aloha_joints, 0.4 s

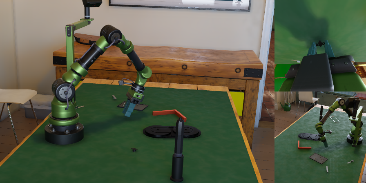R joints -29 39 19 101 -24 75 4, 236 271 794, -36 -16 -92, 40 -91 0, 30. Camera 495 -1532 1449, -11 95 -29, 99 12 3
[-0.515, 0.676, 0.336, 1.758, -0.425, 1.309, 0.073, 0.32]

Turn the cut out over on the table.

[-0.528, 0.951, 0.345, 1.465, -0.558, 1.884, -0.188, 0.28]
